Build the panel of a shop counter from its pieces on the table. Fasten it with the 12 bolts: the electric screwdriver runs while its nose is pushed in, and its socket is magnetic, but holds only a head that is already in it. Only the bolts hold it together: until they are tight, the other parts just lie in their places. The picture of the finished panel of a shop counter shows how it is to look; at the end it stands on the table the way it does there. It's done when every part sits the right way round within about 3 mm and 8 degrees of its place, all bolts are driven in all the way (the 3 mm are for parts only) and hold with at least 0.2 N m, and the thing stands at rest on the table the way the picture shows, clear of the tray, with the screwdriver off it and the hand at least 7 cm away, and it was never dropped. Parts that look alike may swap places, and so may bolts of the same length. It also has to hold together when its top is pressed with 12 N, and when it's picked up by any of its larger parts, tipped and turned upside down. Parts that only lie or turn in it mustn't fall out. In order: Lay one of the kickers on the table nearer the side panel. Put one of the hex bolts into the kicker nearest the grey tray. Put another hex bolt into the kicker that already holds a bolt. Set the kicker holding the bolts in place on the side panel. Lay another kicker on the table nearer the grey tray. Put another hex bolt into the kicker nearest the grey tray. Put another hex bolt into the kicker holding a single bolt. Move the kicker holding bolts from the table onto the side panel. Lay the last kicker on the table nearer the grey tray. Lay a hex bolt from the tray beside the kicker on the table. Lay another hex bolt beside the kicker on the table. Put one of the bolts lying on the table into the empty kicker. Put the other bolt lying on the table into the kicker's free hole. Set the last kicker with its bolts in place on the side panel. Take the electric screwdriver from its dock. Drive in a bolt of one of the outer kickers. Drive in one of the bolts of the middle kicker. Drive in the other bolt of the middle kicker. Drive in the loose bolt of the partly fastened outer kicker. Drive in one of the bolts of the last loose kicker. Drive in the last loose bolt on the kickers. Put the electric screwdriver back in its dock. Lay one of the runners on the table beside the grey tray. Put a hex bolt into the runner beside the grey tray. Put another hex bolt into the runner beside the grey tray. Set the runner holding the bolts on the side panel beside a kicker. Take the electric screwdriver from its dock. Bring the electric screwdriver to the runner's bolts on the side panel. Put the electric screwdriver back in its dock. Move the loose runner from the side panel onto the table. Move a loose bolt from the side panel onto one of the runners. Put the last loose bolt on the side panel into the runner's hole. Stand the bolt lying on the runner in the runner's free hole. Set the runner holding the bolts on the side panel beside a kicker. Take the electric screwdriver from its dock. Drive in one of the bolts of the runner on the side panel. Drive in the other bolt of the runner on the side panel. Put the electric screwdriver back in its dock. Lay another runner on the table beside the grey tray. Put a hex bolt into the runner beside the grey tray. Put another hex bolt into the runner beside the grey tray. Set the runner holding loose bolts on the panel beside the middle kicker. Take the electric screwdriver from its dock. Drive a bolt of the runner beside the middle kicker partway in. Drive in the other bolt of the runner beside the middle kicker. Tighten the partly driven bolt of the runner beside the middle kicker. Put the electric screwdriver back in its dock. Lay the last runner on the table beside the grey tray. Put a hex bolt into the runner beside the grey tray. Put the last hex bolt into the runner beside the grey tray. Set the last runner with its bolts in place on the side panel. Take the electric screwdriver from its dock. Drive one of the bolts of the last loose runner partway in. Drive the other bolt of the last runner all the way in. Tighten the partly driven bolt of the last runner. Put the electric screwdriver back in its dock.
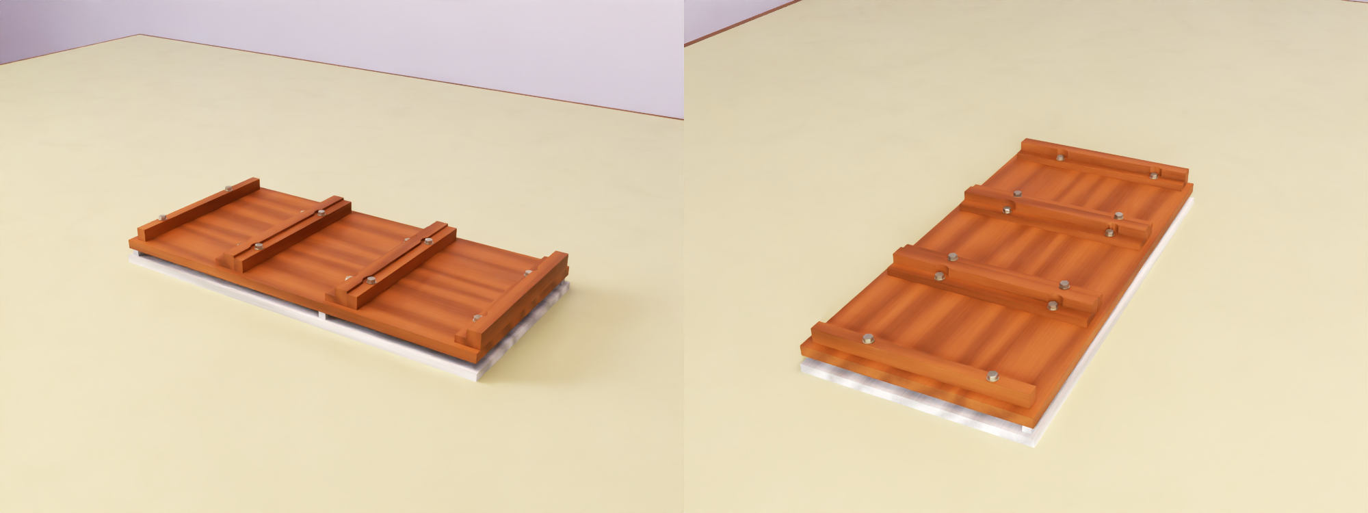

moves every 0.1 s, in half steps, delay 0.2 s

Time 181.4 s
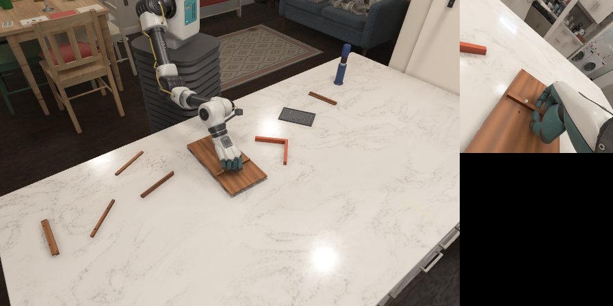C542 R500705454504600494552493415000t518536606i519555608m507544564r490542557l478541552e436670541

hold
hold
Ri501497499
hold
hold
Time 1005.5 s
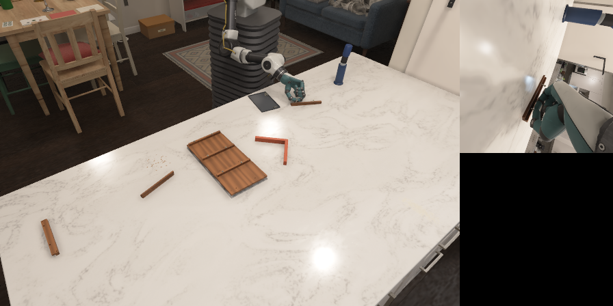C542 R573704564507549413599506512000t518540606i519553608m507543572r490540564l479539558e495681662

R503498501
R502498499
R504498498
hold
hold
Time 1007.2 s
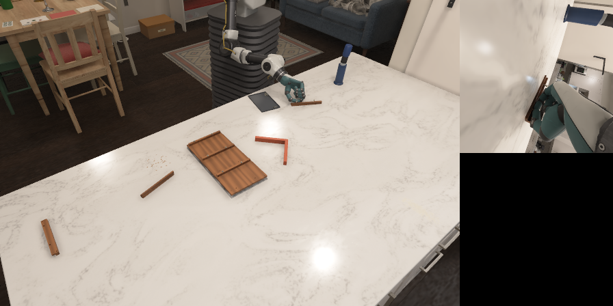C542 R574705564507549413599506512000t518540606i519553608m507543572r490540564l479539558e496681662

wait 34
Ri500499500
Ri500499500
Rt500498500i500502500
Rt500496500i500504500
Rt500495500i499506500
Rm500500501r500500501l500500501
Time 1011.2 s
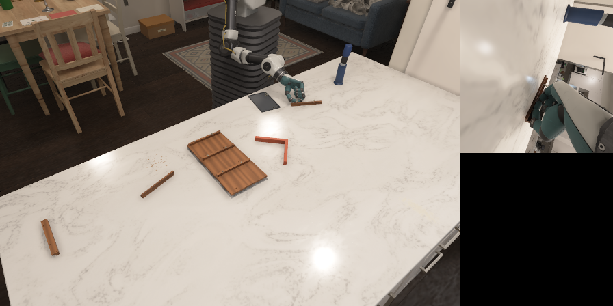C542 R574705564507549413599506512000t518538606i519554608m507543572r490540564l479539558e496681662

hold
Rr500500501
hold
R500494504
R500488509
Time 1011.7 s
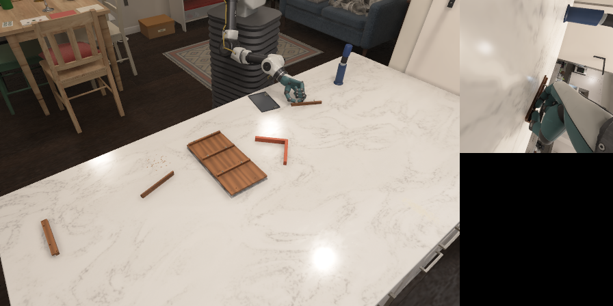C542 R574705564507549413599506512001t518535606i518559608m507543573r490540565l479539558e496681662

R499480512m500500501l500500501
R500474513t500493501i499508500r500500501
R499470512504504498500
R499468512506510495500t500494500
R500472509511518490500
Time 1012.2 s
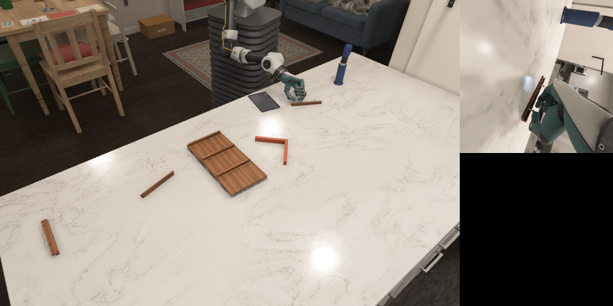C542 R574702565507549413599506512007t517531607i518563608m507543574r490540566l479539559e495681662

R501482506514524487500
R498490505517528485500
R497494504517530485500
R497494504518532483500
R499496503518534483500
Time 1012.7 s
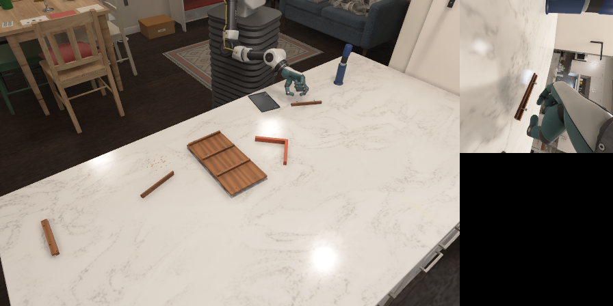C542 R573698567496560420599495491012t518527607i517567608m507543574r490540566l479539559e498682664

R497496504518534483500
R497496504518532483500
R497496504518532483500
R496496502519532484500
R498496501519532484500
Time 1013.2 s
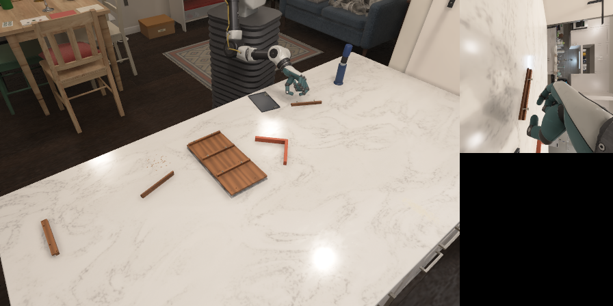C542 R572699568487572432593485465012t518527607i517567608m507543574r490540566l479539559e504683664

R498496501518532483500
R497496504518532483500
R495494504518532483500
R495496503519532484500
R495496503519532484500
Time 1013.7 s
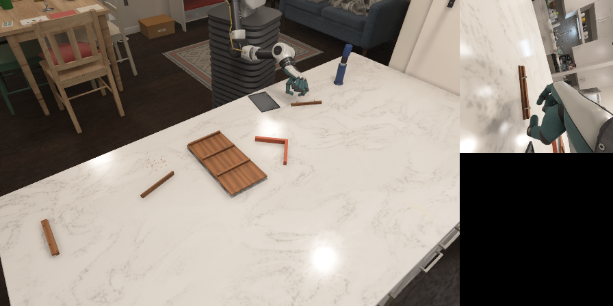C542 R571699568482585450577480439012t518527607i517567608m507543574r490540566l479539559e509682663

R495496503519532484500
R495498503518532483500
R494498501518534483500
R494498501521534484500
R495496503519532484500
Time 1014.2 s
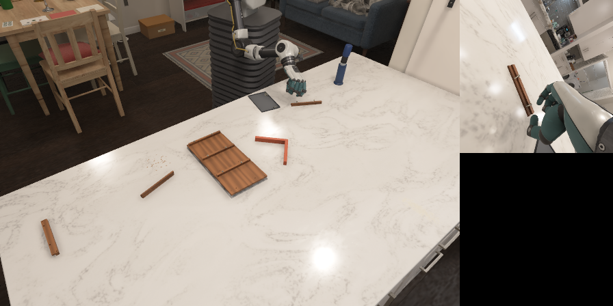C542 R570700569484594470554483418012t518527607i517567608m507543574r490540566l479539559e513680660

R495498503519532484500
R495498503518532483500
R495496503518530483500
R495498503517528485500
R495498503515524489500
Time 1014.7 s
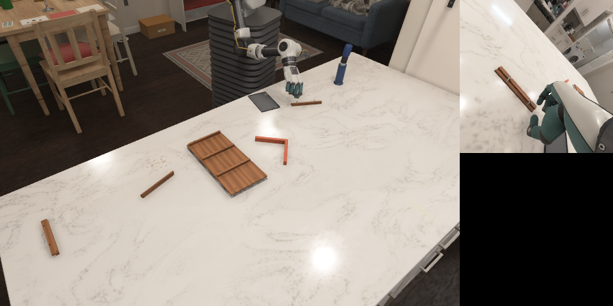C542 R569701570492599490527492404012t518527607i517567608m507543574r490540566l479539559e515677657

R496498502509516491500
R497498504505510496500
hold
hold
hold
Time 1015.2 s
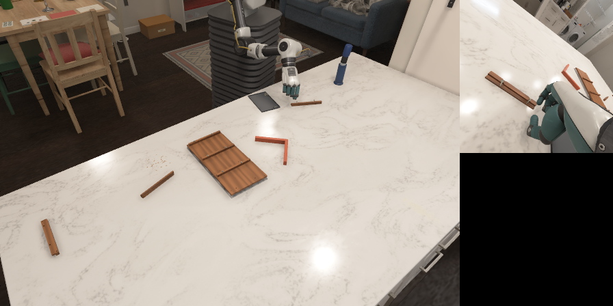C542 R568701570499600500511500401012t518527607i517567608m507543574r490540566l479539559e516676655

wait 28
R503496501t500501499i500498499
R513496500t500504499i501496499m500500498r500500498l500500498
R529498495497500499500i501496499m500500497r500500497
R548500489m500500497l501500497
R560504483495502498500t500502499m500500497r500500497
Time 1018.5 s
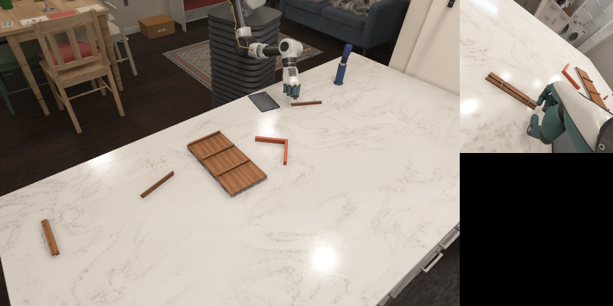C542 R572702570499600499511499401007t518531606i518563607m507543572r490540564l479539558e519675655

R569508481493502499500i500499499m500500497r500500497l500500498
R563514484493502499500t500501500i500498500m500500497l500500498
R543514489t500501500i500498500m500500497r500501498l500501498
R523514494497502499500t500499501i500501501m499500506r500500505l500500504
R508512498
